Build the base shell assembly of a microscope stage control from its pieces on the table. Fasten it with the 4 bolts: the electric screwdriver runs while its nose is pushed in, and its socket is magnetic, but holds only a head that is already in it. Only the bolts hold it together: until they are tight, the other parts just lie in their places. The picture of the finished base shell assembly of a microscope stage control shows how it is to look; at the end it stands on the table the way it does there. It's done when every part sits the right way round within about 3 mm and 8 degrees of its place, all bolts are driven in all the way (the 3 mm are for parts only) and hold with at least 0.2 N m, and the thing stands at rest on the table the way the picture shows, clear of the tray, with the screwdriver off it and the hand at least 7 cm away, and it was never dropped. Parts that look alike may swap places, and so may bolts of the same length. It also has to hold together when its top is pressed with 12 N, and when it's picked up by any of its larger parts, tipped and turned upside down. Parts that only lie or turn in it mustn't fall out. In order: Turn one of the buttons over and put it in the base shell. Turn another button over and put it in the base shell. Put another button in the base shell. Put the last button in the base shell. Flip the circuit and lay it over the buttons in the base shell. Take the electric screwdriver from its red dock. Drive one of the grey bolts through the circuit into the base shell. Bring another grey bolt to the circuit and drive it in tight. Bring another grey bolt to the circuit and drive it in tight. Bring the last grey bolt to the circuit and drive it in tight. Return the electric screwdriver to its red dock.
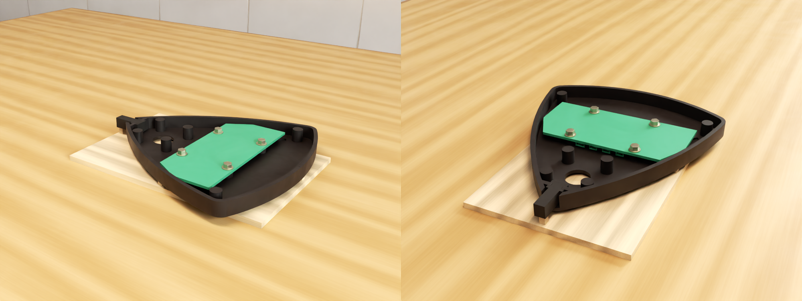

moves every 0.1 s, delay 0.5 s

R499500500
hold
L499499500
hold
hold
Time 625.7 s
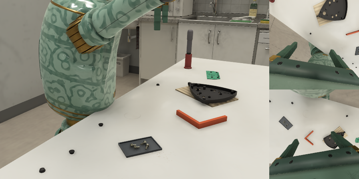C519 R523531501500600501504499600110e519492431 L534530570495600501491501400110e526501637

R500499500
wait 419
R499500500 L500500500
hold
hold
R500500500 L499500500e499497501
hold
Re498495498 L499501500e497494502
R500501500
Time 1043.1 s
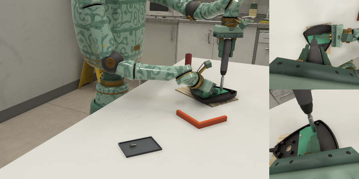C519 R591606534576549543550497414000e478566521 L597564538499600505401500489034e575522604

L500505500
L500505500
hold
hold
hold
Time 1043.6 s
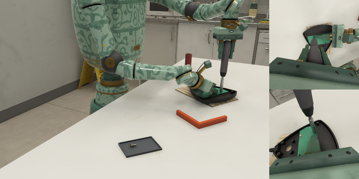C519 R591606534576549543550497414000e478566521 L597566538500600506401500489034e575523604

L500504501
hold
hold
L500504500
hold
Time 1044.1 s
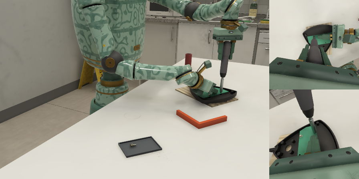C519 R591606534576549543550497414000e478566521 L597566538500600506401500489034e574523604

L500504500
hold
L500504500
hold
L500504500
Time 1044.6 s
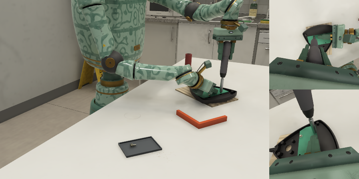C519 R591606534576549543550497414000e478566521 L597567538500600506401500489034e574523604

hold
L500504500499500500500
hold
L500504500
hold
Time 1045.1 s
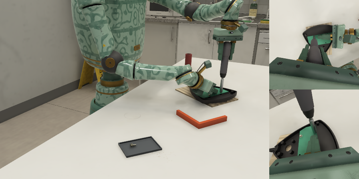C519 R591606534576549543550497414000e478566521 L597567538500600506401500489034e574523604

L500504500
hold
L500505500
hold
hold
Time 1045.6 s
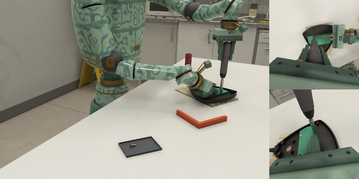C519 R591606534576549543550497414000e478566521 L597567538500600506401500489034e574523604

L500504500
hold
hold
L500505500
hold
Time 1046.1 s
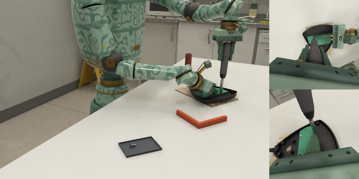C519 R591606534576549543550497414000e478566521 L597568538500600506401500489034e574524604

hold
hold
L500505500
hold
hold
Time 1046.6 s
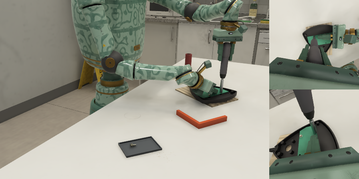C519 R591606534576549543550497414000e478566521 L597568538500600506401500489034e574524604

hold
hold
hold
hold
hold
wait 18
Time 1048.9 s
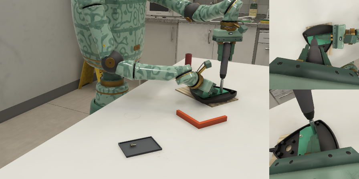C519 R591606534576549543550497414000e478566521 L597568538500600505401500489034e574524604

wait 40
L500502500
L500498500
L500493500
L499488501500500501500
R498501500 L495483507503501503500
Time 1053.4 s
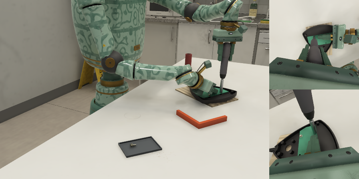C519 R591606534576549543550497414000e478566521 L597568538500600505401500489034e574524604

R497497499 L488484514507502505500
R495489497498499500500 L477485516507502505500
R491482493496497499514 L467485515506501504500
R484483486490493498506 L463483507501500501500
R477489477483489496500 L464482497495499497500
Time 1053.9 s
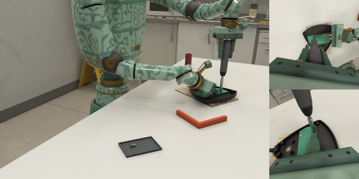C519 R591606534576549543550497414000e478566521 L596563539498600507401498490034e576522605

R472494469477484495506 L471484492493498495500
R469498464473480494508 L480488492494498496500
R467499461471478493500 L490493495
R465499460471477494503 L496497499499500500500
R464500460471476494500e476485470
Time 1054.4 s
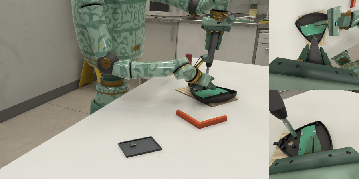C519 R586599529574553542556486419002e474566517 L582556544495599512400496491034e580518609

R464500460473475495504
R465499460474474495500
R466499460474473496500
R465499460475472497500e481481479
R464499460476471497503
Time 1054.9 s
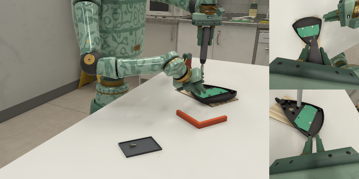C519 R567597506564567537577444469013e458559496 L574552542499600505401500489034e580517610

R464500460477470497500
R463500460477469498500
R464500460479469499500
R464500459480469499500
R465499460481468500500e488485491
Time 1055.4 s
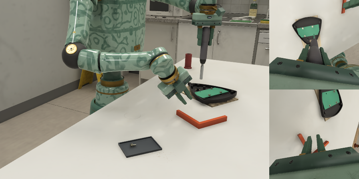C519 R548596484552579531570439538020e447548483 L574552542499600505401500489034e580517610

R465498461482468500500
R465498461483467501500
R465497460483466502500
R466498462484467502500
R466499463486467503500
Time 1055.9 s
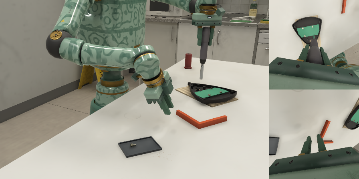C519 R529596463538589524528464589020e438538476 L574552542499600505401500489034e580517610

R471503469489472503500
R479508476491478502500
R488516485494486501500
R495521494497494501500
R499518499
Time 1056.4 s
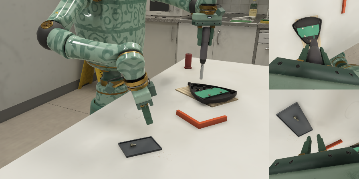C519 R510595443523596516469492595020e434530472 L574552542499600505401500489034e580517610

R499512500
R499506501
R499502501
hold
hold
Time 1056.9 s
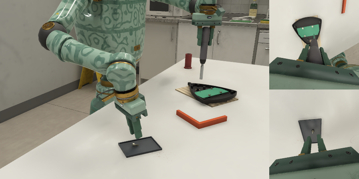C519 R503603436518598512448499585020e435532473 L574552542499600505401500489034e580517610

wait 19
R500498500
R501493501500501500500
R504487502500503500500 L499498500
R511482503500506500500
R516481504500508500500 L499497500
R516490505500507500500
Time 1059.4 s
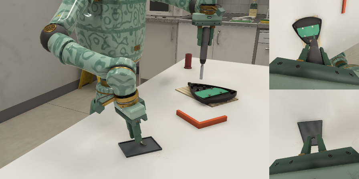C519 R503605436518598512448499586020e436534473 L574552542499600505401500489034e580517610

R512501504500505500500
R506512503
R502517501e506512507
R500515501
R499509501
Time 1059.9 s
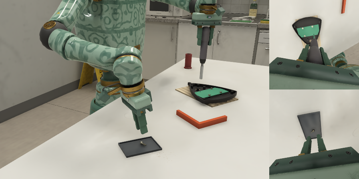C519 R509598438519598509458499591020e437532472 L574552541499600505401500489034e580517610

R499504501
hold
hold
hold
hold
